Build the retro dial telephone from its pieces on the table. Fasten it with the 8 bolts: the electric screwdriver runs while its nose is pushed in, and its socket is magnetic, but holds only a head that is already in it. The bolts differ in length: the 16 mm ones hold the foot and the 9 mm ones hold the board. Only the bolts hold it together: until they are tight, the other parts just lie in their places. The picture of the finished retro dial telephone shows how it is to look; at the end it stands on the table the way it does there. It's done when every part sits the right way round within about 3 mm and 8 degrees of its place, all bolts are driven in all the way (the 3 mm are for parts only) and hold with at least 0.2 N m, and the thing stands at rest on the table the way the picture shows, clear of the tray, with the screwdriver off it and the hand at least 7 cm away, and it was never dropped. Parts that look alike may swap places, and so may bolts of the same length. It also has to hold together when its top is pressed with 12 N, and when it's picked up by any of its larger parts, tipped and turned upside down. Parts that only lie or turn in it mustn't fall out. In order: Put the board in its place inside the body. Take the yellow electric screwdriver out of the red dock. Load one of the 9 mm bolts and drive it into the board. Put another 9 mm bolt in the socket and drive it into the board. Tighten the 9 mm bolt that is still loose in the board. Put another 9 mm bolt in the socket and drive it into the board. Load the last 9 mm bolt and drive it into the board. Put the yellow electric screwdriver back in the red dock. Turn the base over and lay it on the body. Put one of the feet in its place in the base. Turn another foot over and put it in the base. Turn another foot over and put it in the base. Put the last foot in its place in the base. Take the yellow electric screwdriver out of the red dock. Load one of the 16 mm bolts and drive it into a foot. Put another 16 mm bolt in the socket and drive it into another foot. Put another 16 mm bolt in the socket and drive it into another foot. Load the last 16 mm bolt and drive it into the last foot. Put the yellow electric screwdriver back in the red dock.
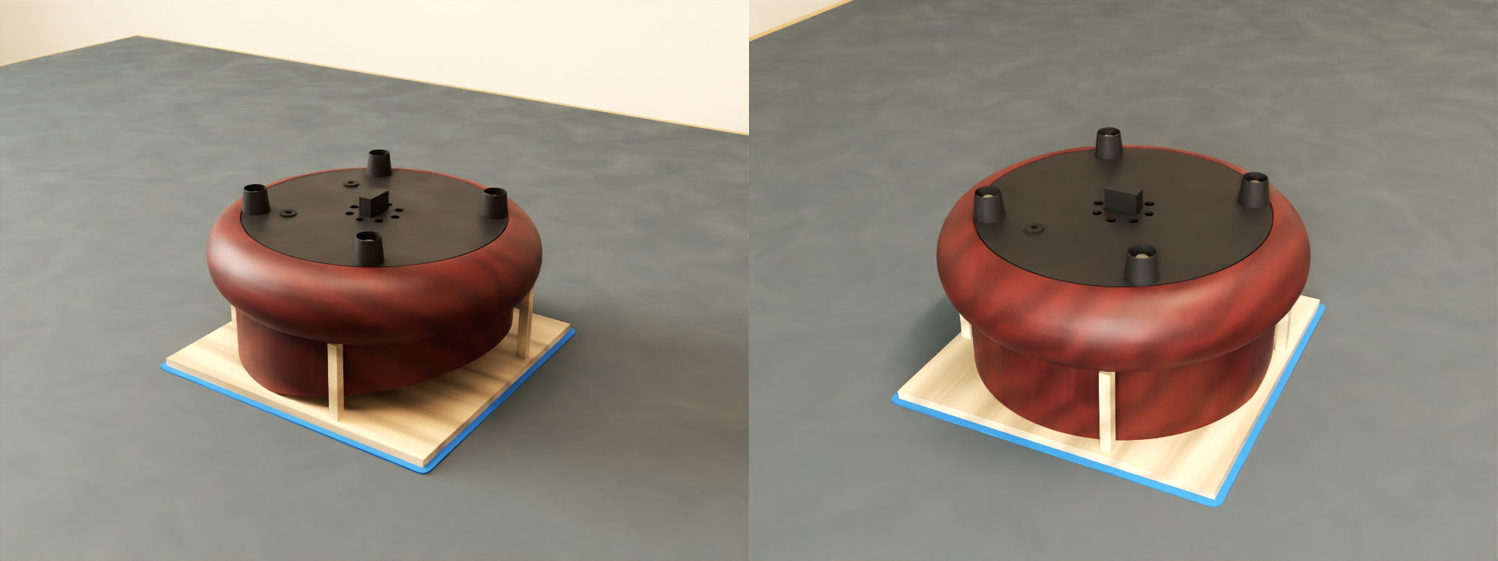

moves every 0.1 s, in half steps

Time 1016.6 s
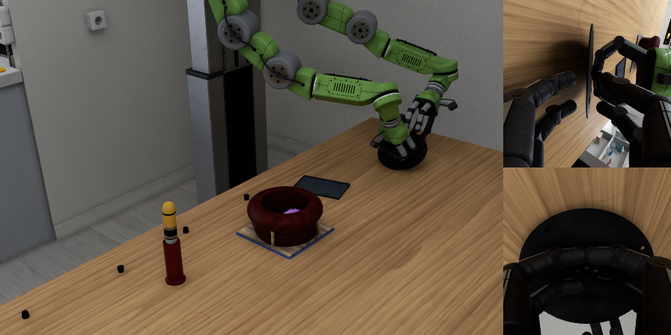C525 R607705709527589536438487577000t518494627i518505626m482509628r482490629e518634710 L623692725448557436464418456024t518520646i518480647m482480647r482519646e587623784

R496490498 L517476525e512494508
R497486497 L512482518
R494484495 L504490511
R492476492
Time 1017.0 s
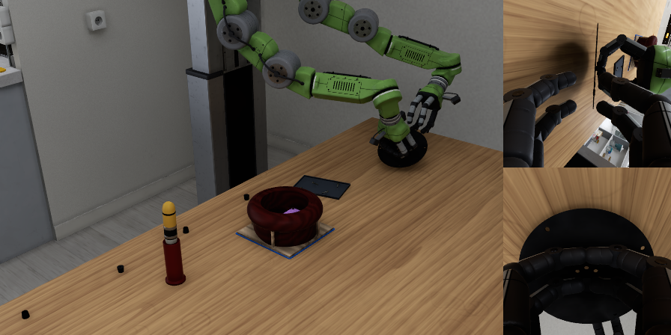C525 R607703708527589536438487577000t518494627i518505626m482509628r482490629e518633710 L625689729448557436464418456024t518520646i518480647m482480647r482519646e589622785

R492480494
R495484498
R496490498
hold
